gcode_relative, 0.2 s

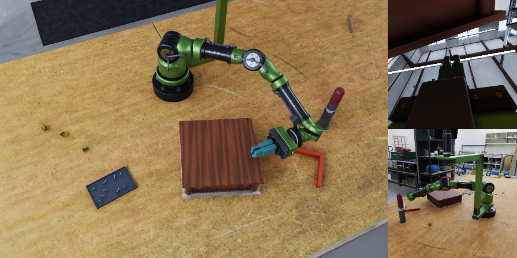R 486 92 143, -1 -100 6, 100 -1 2, 6. Camera 943 -341 1097, -53 24 -81, 41 91 1

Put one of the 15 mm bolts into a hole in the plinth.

G91 G1 X1.8 Y8.0 Z-8.9 A-3.0 B-0.2 C0.4 S0.2
